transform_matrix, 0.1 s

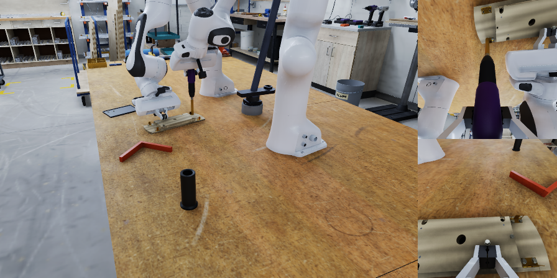R 427 -11 39, -15 83 -54, 98 18 0, 2. L 283 -52 204, 4 -47 -88, 100 8 0, 34. Camera 692 1173 509, -33 -84 -44, -93 37 0
right matrix: -0.101 0.984 -0.150 0.427 0.534 0.181 0.826 -0.011 0.839 0.004 -0.543 0.039; gripper: 0.002
left matrix: -0.074 0.996 0.041 0.283 0.881 0.085 -0.466 -0.052 -0.468 0.002 -0.884 0.204; gripper: 0.034

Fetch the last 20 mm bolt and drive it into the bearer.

right matrix: -0.100 0.984 -0.149 0.427 0.537 0.179 0.824 -0.011 0.837 0.003 -0.547 0.036; gripper: 0.000
left matrix: -0.072 0.996 0.043 0.283 0.881 0.084 -0.466 -0.052 -0.467 0.004 -0.884 0.206; gripper: 0.000
